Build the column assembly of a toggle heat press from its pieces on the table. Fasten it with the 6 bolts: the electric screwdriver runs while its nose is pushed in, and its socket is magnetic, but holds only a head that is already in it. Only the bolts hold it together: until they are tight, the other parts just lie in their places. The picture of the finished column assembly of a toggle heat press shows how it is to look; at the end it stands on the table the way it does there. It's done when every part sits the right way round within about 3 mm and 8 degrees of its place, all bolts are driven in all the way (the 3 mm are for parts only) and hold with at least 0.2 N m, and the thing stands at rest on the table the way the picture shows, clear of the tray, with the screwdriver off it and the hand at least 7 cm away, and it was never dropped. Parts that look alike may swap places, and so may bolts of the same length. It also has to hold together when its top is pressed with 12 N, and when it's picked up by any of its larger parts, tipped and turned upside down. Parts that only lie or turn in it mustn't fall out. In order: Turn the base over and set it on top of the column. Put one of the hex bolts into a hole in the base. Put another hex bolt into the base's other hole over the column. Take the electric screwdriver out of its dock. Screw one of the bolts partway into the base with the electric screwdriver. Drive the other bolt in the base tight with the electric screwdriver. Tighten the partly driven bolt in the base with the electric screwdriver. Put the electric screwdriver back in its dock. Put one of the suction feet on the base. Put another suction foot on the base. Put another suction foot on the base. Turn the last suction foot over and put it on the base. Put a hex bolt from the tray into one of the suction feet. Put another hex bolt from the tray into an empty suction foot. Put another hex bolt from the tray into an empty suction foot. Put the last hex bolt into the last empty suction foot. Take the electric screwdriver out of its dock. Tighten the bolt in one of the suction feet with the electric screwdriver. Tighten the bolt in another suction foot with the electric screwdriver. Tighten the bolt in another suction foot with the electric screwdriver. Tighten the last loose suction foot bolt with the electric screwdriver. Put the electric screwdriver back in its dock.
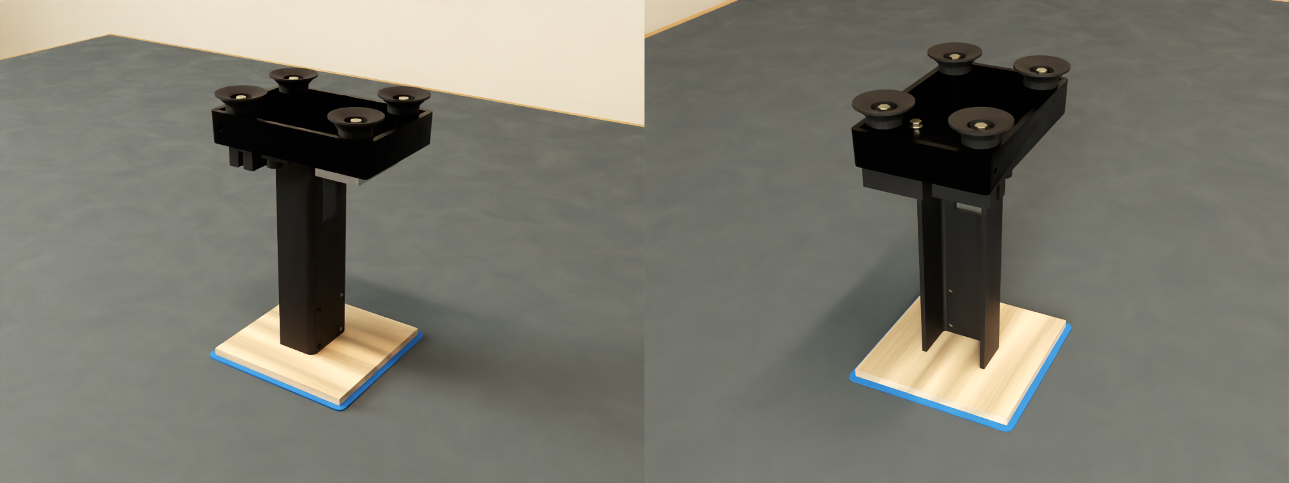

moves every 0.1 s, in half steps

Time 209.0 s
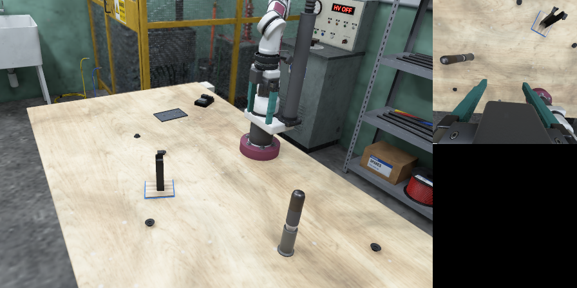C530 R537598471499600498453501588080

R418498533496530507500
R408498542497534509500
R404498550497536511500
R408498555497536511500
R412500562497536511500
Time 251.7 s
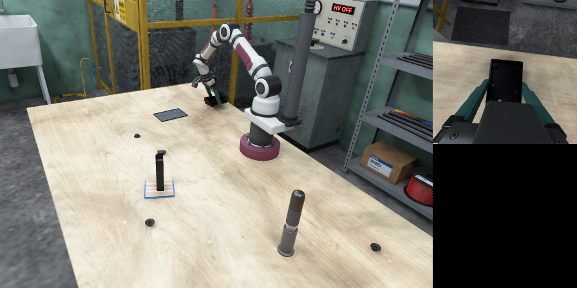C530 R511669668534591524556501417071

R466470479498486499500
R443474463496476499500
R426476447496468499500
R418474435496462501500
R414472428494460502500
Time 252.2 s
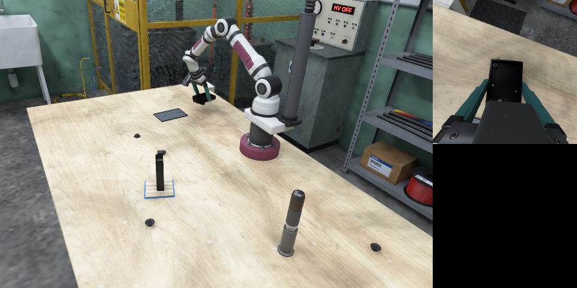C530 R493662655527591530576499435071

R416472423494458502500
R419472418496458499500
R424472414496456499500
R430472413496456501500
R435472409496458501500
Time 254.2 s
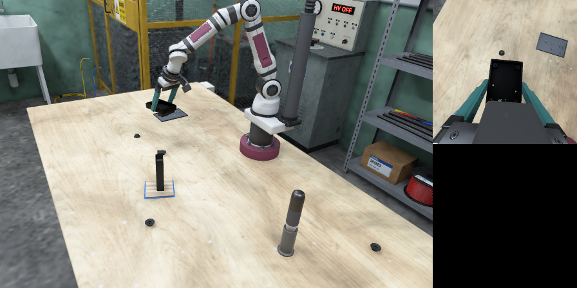C530 R455632552470592524564501577071

R513484392498456501500
R512490388498454501500
R512494388500454500500
R512496386500454500500
R513498383498456501500
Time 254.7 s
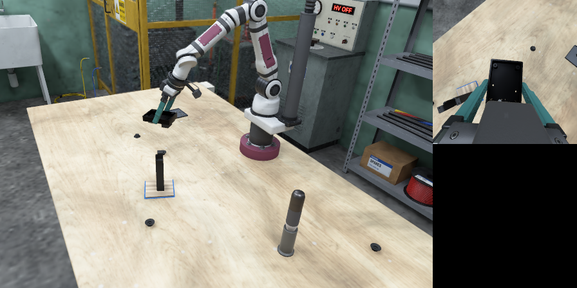C530 R458630522462592511528500596071

R513500383499456502500
R513500383499458502500
R512498386499460502500
R511500392499462502500
R510502403497466503500
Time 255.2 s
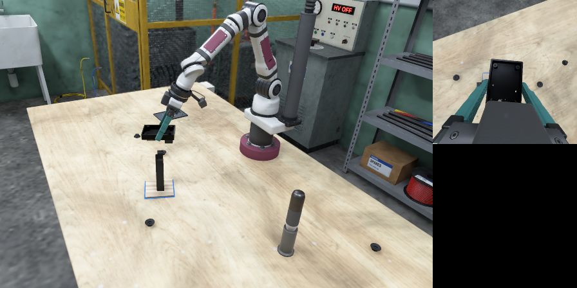C530 R462630493458591497493500600071

R507506427497476503500
R504512451497484503500
R501522475
R500526492498496501500
R500518500
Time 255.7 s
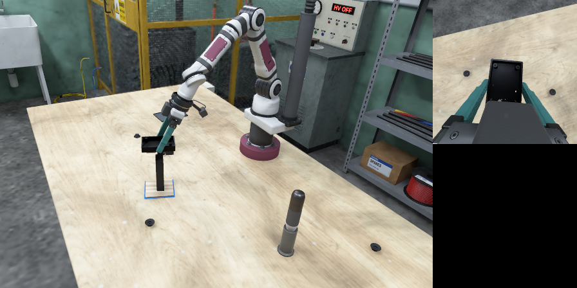C530 R462635484457590491483501598071

hold
R500500500
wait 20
R498502501
R498506499
R496512495502500501500
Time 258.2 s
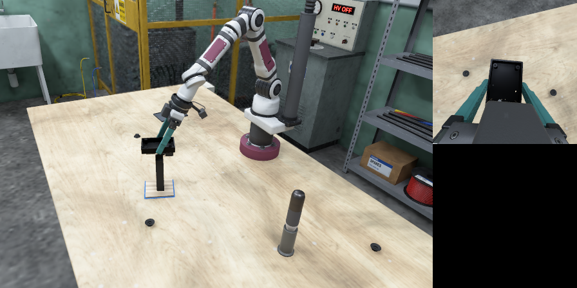C530 R462636484457590491483501599071

R496518493
R496520495
R497518497
R499516498
R501512502
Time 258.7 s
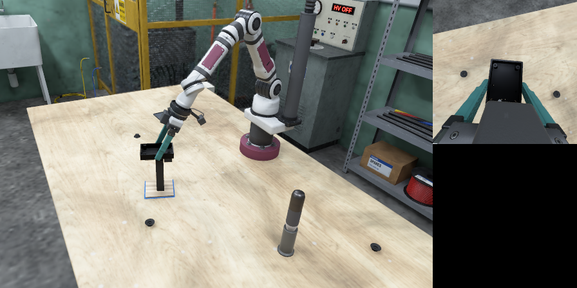C530 R461641483457590492483500599071

R501510502
hold
R502502499
hold
hold
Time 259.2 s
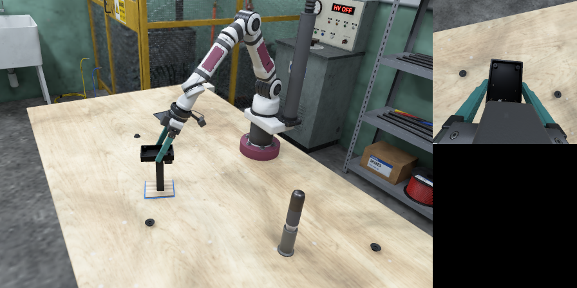C530 R461642483456590492483500598071

R500502500500502500500
hold
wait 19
R500500500
R498500501500500500500
hold
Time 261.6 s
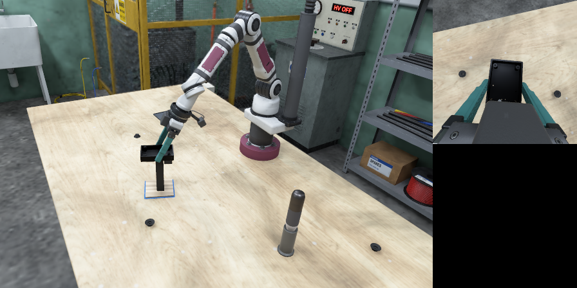C530 R461642483456590493484500599071

hold
hold
hold
hold
hold
hold
hold
hold
hold
hold
hold
hold
hold
hold
hold
hold
hold
hold
hold
hold
hold
R500500500500500500514
R500502500
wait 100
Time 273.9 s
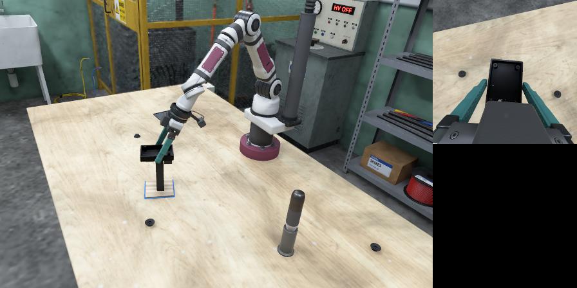C530 R461642483456590493484499599080

R504486501
R513468502
R516452504
R514444504500502500500
R500456515499506498500
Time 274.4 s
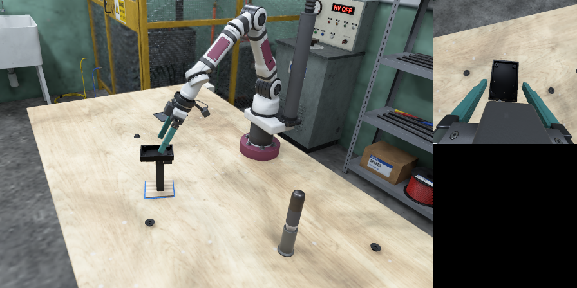C530 R464632484456589493484500599080

R483480528501514496493
R463500549501524496500
R449510567498534494493
R443514580498538492493
R441514587498540492493
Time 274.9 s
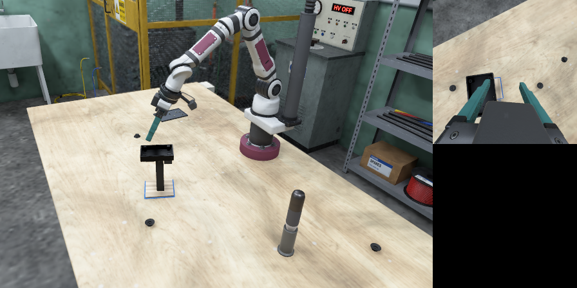C530 R454632498460592501507501600066

R442514593498542494493
R448514597498544494493
R455516599498544494493
R459516600496542495493
R462518603496542495493
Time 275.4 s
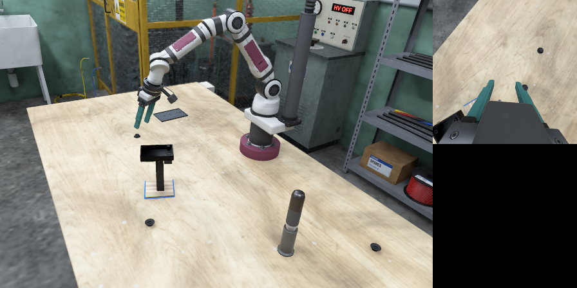C530 R441636523470595512544503590048

R465520607496542495493
R472518609496544495493
R477516609496544495493
R483518610496542495493
R487518610495542497493
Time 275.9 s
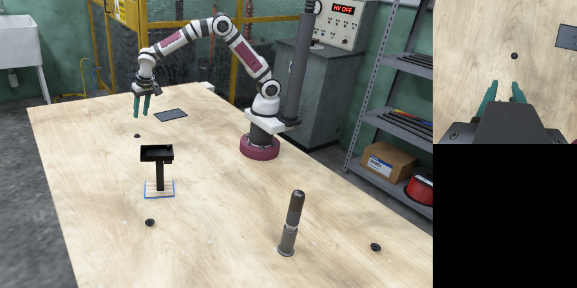C530 R434642554482597516577504564027

R492516613495542497493
R499516615494542495493
R504516616495542497493
R507518615495542497494
R514516615495544497500
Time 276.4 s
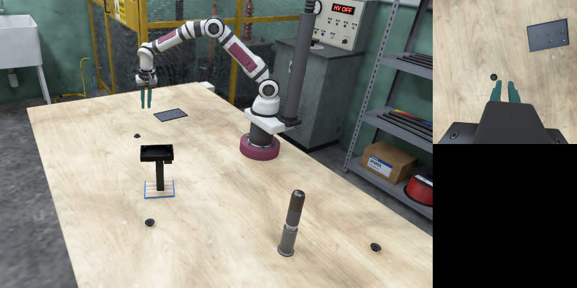C530 R434646584492599514595504530014

R518516614493544498500
R523516612493542498500
R529514610493542498500
R535514610494542500500
R539514609494542500500
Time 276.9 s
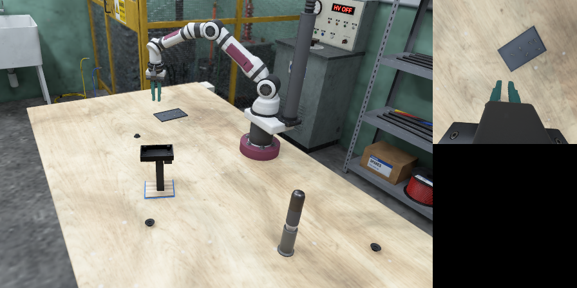C530 R442650613498600508600503492014

R545514608494542500500
R551516606494542500500
R552516597494538500500
R549516587494534500500
R539512566496526501500
